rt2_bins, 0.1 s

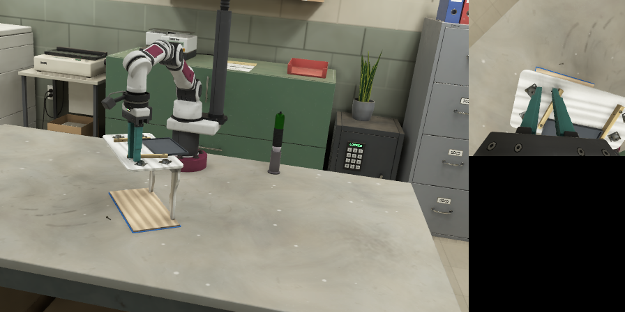R 538 4 207, -1 -1 -100, -66 -75 1, 21. Camera 1778 473 669, -94 -15 -32, -19 98 9

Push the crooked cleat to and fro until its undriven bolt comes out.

0 128 128 128 128 128 128 166
